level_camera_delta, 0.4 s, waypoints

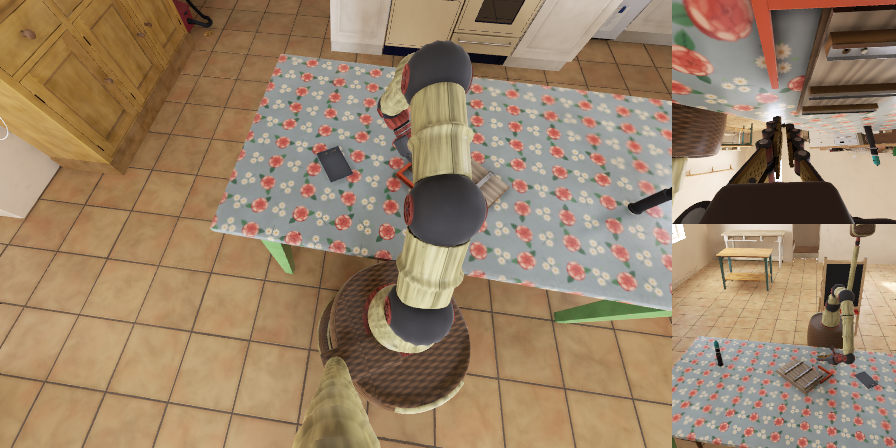R 330 762 509, 56 54 -63, 74 0 67, 6. Base. Camera 1623, 0 92 40, 100 0 0

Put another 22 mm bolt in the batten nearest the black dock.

R561494478544501540494 B500500500
